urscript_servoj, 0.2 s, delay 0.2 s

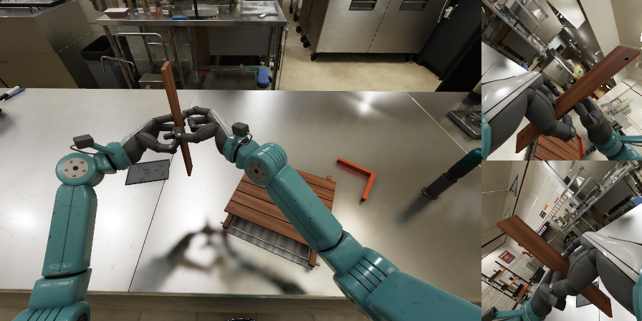R joints 36 1 -39 98 36 -29 78, 519 145 305, 0 100 2, 100 0 -2, 20, tips 17 22 107, 17 70 108, 6 45 63. L joints 20 13 6 106 84 -60 34, 519 131 279, 0 -100 0, -100 0 0, 30, tips 16 -16 107, 16 -78 108, 6 -43 74. Torso joints 297. Base. Head 0 48. Camera 151 0 591, 67 0 -74, 0 -100 0
servoj([0.6214, 0.0180, -0.6880, 1.7172, 0.6235, -0.5077, 1.3697]) # right
rq_move(201) # right
set_thumb([0.017, 0.022, 0.107]) # right
set_index([0.017, 0.070, 0.108]) # right
set_middle([0.006, 0.045, 0.063]) # right
servoj([0.3444, 0.2244, 0.0963, 1.8465, 1.4690, -1.0425, 0.5897]) # left
rq_move(175) # left
set_thumb([0.016, -0.016, 0.107]) # left
set_index([0.016, -0.078, 0.108]) # left
set_middle([0.006, -0.043, 0.074]) # left
set_torso([0.297])
set_base([0.000, 0.000, 0.0000])
set_head([-0.0010, 0.8386])

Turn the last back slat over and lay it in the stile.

servoj([0.6213, 0.0196, -0.6877, 1.7186, 0.6245, -0.5081, 1.3699]) # right
rq_move(242) # right
set_thumb([0.018, 0.032, 0.103]) # right
set_index([0.019, 0.059, 0.104]) # right
servoj([0.3463, 0.2614, 0.1368, 1.8241, 1.5181, -1.0697, 0.5636]) # left
rq_move(176) # left
set_thumb([0.016, -0.015, 0.107]) # left
set_base([0.000, 0.000, -0.0001])
